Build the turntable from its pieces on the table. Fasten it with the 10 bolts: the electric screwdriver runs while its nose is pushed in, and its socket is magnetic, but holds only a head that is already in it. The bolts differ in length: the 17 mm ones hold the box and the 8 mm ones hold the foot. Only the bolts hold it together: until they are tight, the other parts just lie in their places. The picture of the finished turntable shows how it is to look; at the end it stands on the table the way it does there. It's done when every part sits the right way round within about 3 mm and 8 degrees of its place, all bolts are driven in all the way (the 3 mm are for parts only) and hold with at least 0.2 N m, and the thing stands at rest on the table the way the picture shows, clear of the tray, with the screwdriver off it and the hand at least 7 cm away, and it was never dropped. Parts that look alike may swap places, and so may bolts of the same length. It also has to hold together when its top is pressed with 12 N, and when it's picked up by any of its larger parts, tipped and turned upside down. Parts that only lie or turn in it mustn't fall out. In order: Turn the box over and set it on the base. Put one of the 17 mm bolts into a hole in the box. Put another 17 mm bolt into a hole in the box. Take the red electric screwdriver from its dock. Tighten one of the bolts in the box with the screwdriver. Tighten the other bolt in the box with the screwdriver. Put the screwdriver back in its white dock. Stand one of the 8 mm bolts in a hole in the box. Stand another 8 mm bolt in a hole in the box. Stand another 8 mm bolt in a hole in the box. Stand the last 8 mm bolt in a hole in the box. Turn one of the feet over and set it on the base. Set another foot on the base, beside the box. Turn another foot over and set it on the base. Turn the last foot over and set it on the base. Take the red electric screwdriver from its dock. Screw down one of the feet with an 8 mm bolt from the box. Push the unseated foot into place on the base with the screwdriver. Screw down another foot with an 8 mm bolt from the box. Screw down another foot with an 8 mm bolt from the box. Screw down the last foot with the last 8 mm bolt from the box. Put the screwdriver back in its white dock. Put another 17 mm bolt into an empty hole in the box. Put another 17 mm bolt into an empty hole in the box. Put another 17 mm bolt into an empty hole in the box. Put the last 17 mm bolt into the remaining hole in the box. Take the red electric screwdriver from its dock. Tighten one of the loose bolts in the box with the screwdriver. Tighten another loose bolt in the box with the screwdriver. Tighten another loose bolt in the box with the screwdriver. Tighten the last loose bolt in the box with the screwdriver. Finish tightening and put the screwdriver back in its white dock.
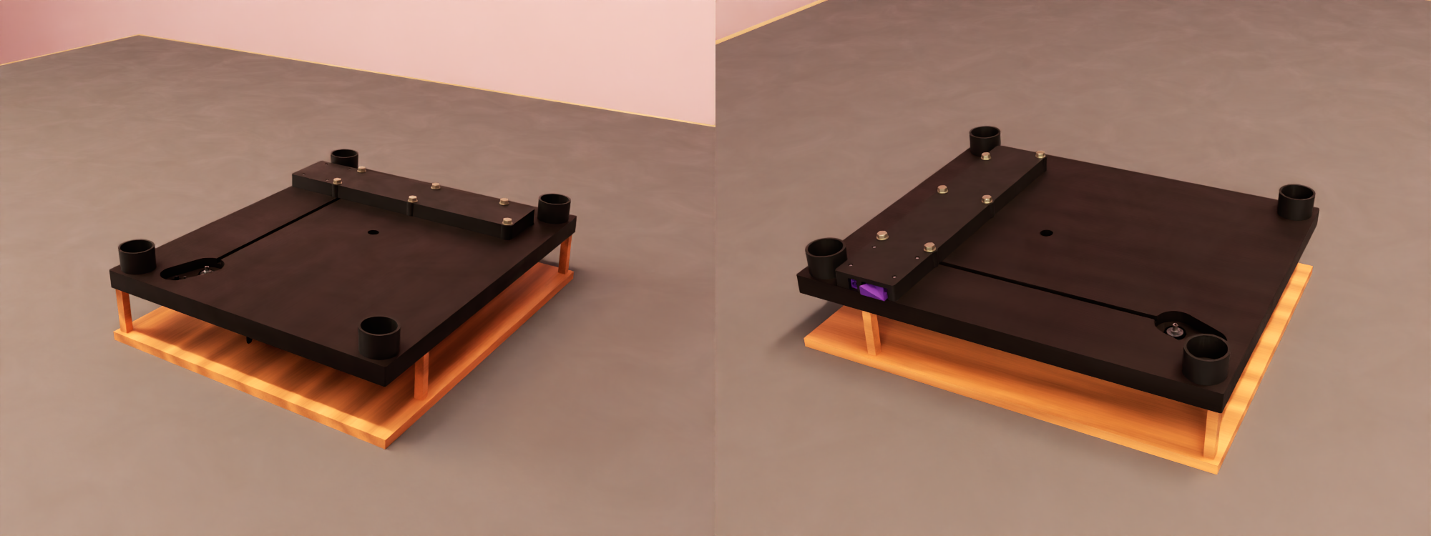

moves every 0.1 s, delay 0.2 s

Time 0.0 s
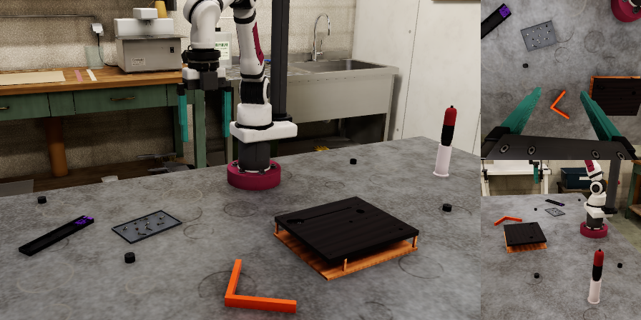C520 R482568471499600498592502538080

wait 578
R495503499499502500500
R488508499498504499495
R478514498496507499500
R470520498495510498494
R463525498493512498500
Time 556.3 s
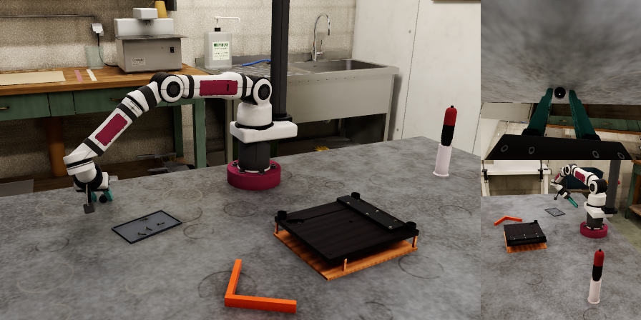C520 R403630533495566575400501492032

hold
hold
hold
hold
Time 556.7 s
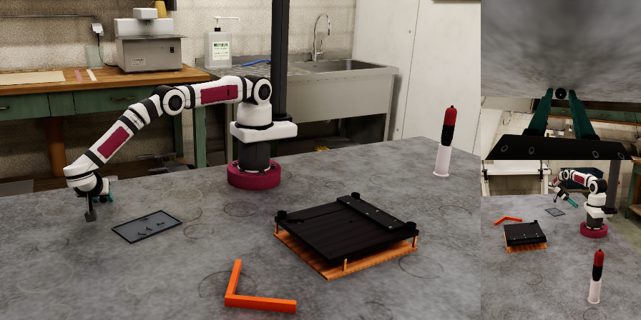C520 R403631533495561579400501492032

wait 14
R500497499
R500494497
R503491489497497500500
R506489479494495500500
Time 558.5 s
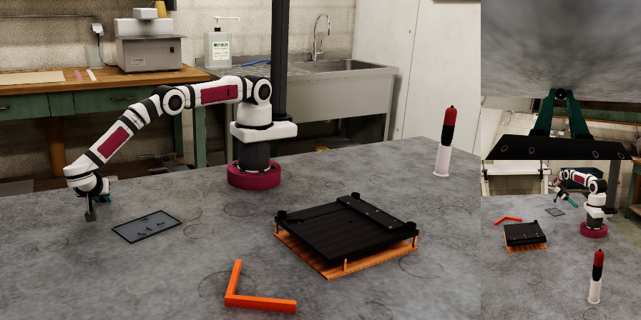C520 R403630533495561579400501492021

R510490467491493498500
R514493457488490497500
R517495452487489497500
R520496451486489496500
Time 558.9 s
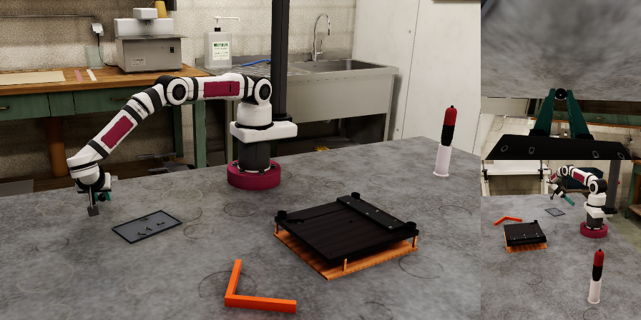C520 R406626525490567574401501485021

R522497452486488495500
R525497452486488495500
R528496453487489494500
R530497455487489493500
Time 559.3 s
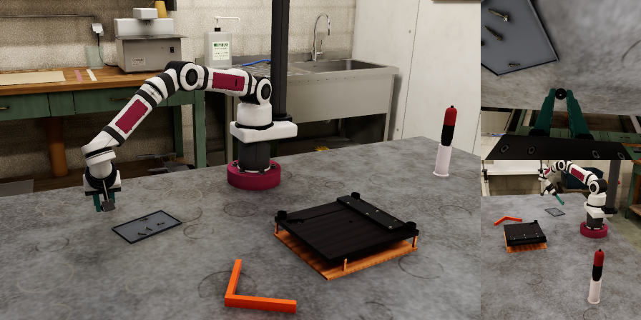C520 R413625506482579559405501470021

R532497457487489493500
R534496458487489493500
R536496460488489492500
R537496462489489491500
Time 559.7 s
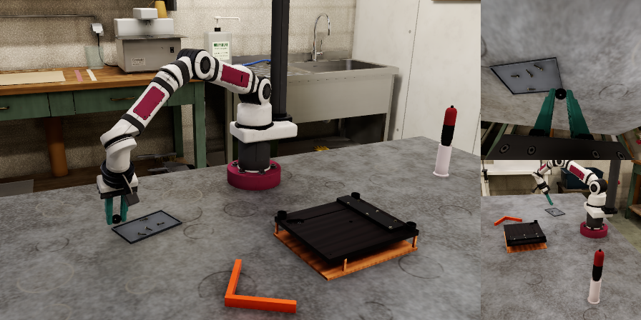C520 R425623487481590540412502453021

R539496463489489491500
R542496464489488491500
R543496467489488490500
R544497469490489489500
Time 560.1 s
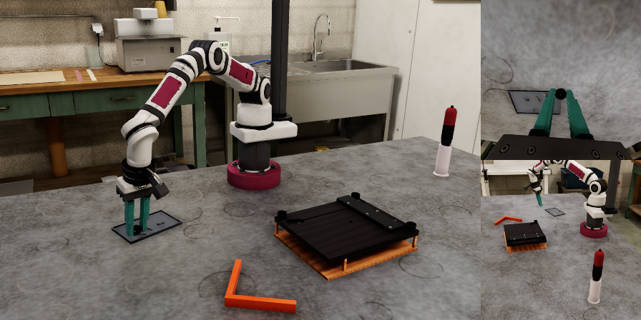C520 R443621468487597519422502437021

R546497471491489489500
R549496473491489489500
R550496476492489489500
R550496478492489489500
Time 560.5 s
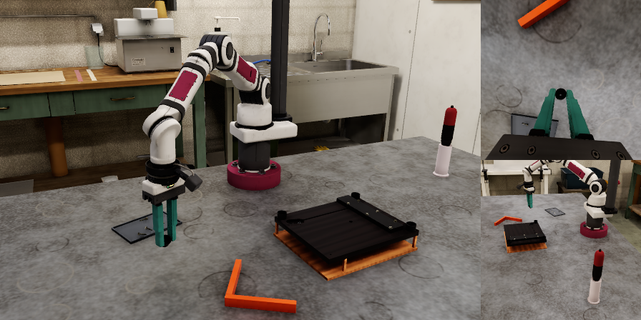C520 R462620454499600504435502424021

R550496480492489488500
R552497482493490487500
R552497484494490488500
R552496487494489488500
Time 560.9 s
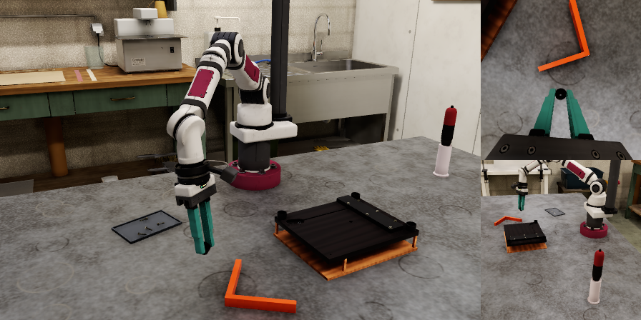C520 R483619444515599493449502414021

R553496490494489487500
R554496492495489487500
R554496495496489487500
R554497497496490487500
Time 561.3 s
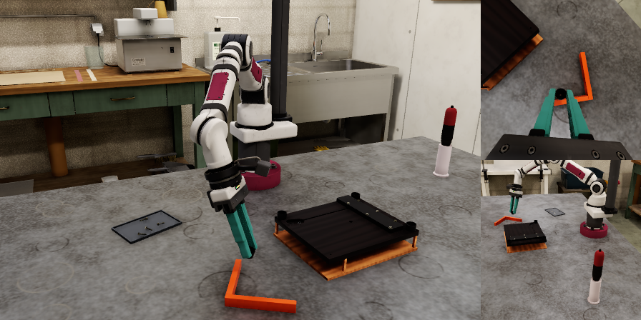C520 R506617438533594489463502407021

R553496499497490488500
R549496501497490488500
R540497502498492490500
R528498502499495493500
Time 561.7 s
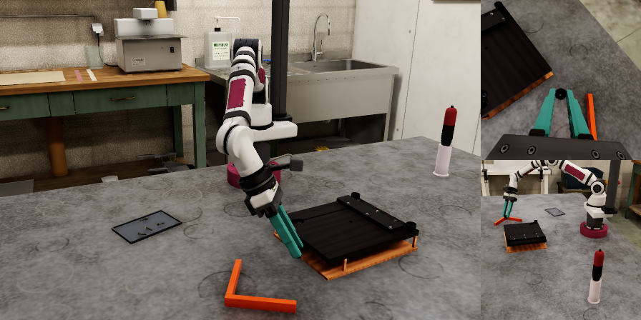C520 R529616436550586491479502402021

R516499502499497495500
hold
R501501500
hold
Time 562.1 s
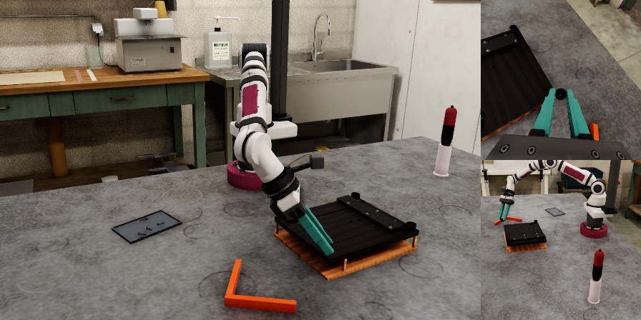C520 R542615437560580494487501401021

hold
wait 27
R500500502
R501502504
R503504508
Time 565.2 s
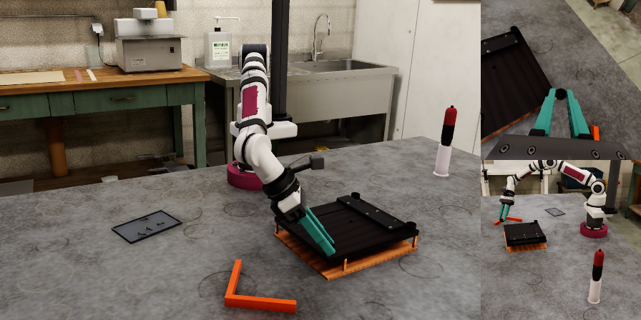C520 R543616437560580494488501401021

R504506512
R504506512
R503507510
R502506506
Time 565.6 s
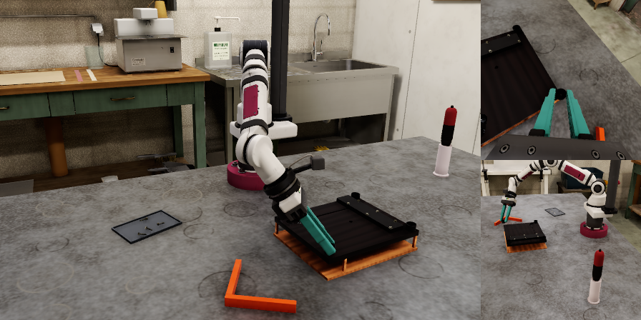C520 R544617440560580493487501401021

R501504503
R501502501
hold
hold
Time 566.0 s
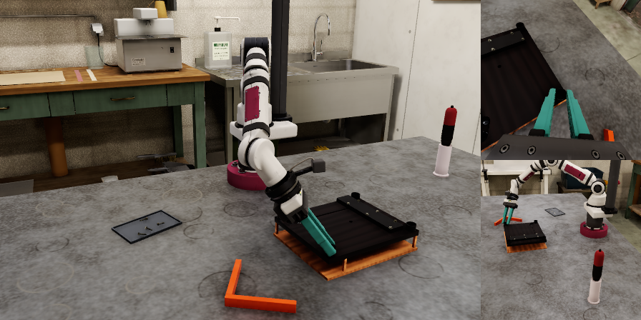C520 R545620443560580494488501401021

R500500500
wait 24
R500502500
R500503500
R500502500
hold
